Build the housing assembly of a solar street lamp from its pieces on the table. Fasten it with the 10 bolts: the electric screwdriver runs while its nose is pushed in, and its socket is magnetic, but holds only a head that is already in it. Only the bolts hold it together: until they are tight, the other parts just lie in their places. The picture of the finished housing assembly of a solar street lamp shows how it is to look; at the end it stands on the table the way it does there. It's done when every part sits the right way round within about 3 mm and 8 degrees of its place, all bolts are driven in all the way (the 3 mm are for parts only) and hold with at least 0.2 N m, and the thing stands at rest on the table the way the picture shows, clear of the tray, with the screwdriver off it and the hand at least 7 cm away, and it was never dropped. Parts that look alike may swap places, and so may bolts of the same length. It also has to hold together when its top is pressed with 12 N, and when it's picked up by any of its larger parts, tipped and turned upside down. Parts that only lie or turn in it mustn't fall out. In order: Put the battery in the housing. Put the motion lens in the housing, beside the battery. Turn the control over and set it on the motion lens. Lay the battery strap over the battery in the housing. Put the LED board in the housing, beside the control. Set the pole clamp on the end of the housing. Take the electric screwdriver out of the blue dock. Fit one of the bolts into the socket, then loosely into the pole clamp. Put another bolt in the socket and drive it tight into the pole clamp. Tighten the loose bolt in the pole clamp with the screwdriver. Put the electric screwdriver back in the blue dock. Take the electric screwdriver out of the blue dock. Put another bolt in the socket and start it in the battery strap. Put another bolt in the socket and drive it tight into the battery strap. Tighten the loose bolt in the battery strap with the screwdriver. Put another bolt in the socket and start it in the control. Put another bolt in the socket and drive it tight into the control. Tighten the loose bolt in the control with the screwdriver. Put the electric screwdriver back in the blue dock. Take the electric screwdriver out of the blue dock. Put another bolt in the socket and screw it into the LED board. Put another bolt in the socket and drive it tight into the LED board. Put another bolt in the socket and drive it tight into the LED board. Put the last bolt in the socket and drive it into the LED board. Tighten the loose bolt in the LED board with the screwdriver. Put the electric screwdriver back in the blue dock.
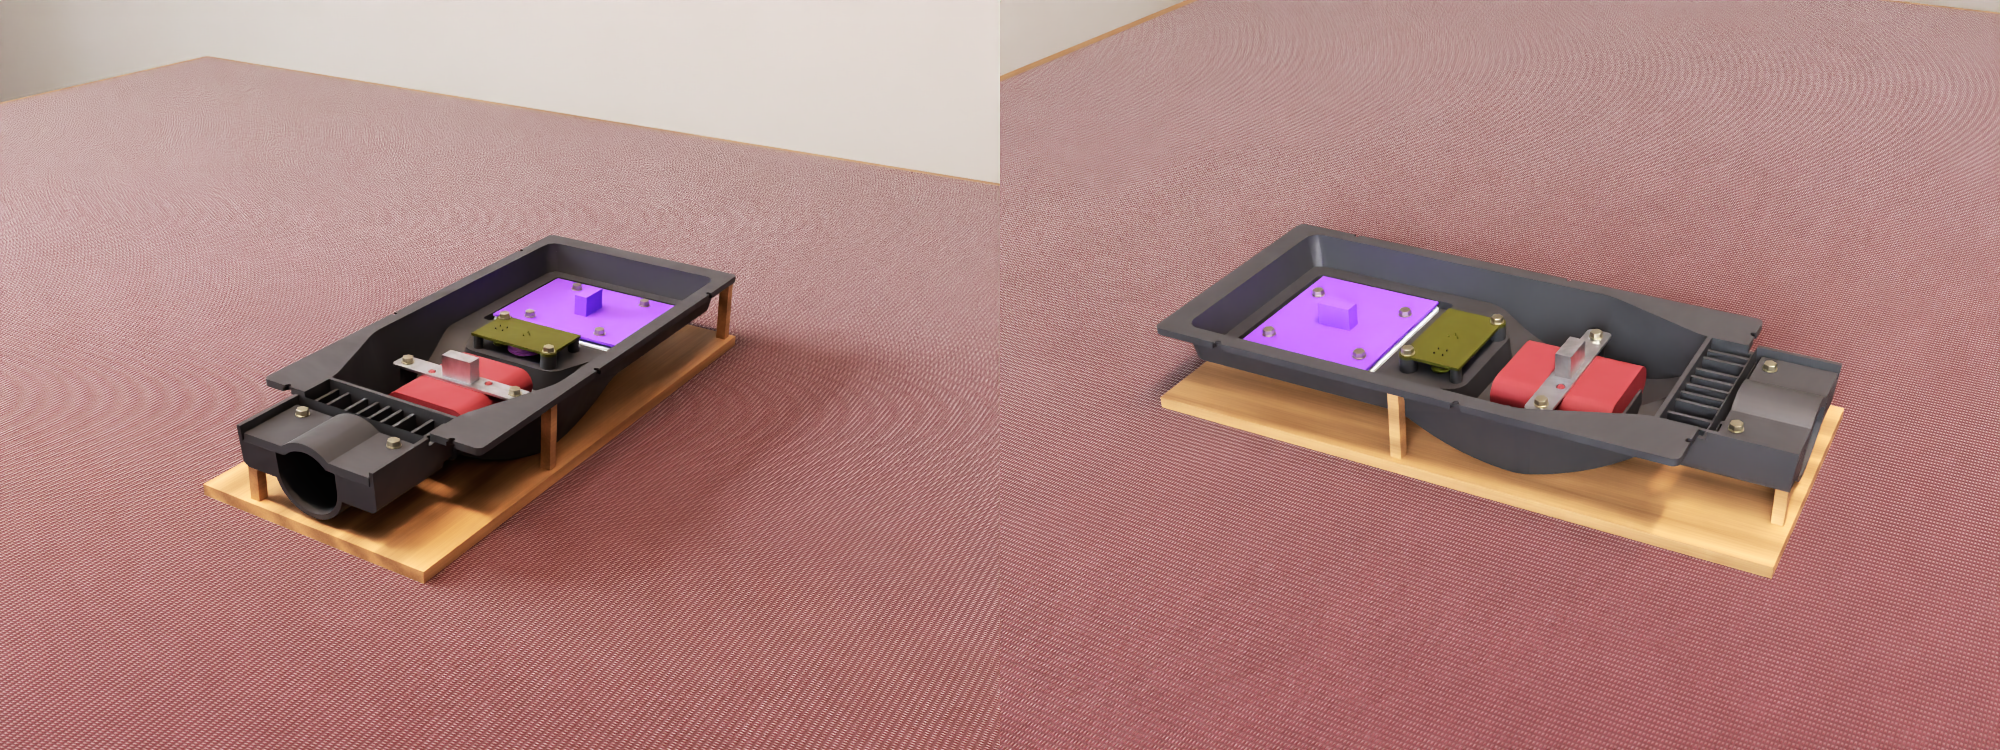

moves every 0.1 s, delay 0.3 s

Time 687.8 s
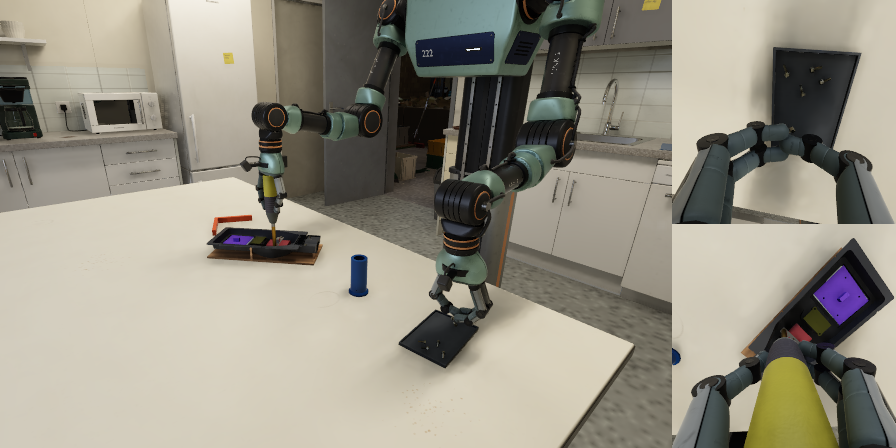C520 R455576491492600500436495577028t500477646i512523646m488521646e520522542 L556603401509599505425504566000t500504629i512496630m488498630e610526450

hold
R501503501
hold
hold
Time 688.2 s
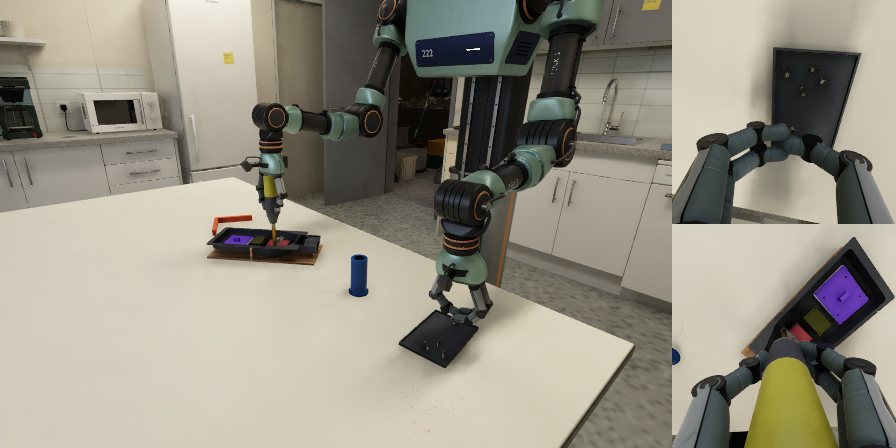C520 R455576491492600500436495577028t500477646i512523646m488521646e520522542 L556603401509599505425504566000t500504629i512496630m488498630e610526450

hold
R501503502
hold
hold
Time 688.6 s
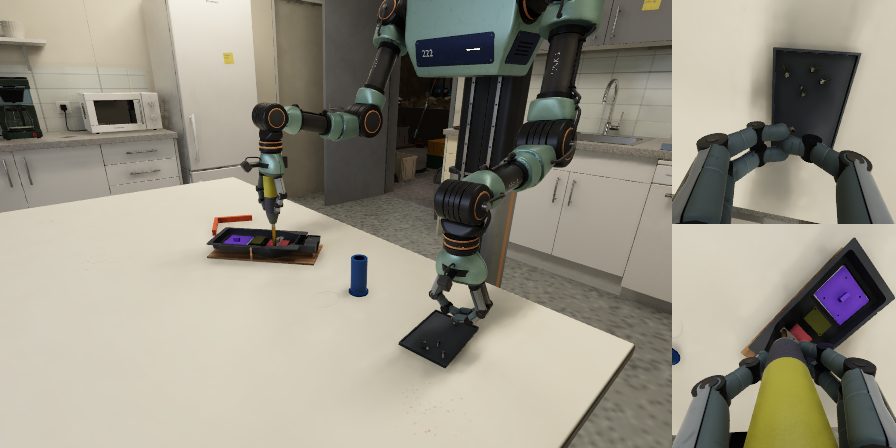C520 R455576491492600500436495576028t500477646i512523646m488522646e520522542 L556603401509599505425504566000t500504629i512496630m488498630e610526450

hold
hold
hold
hold
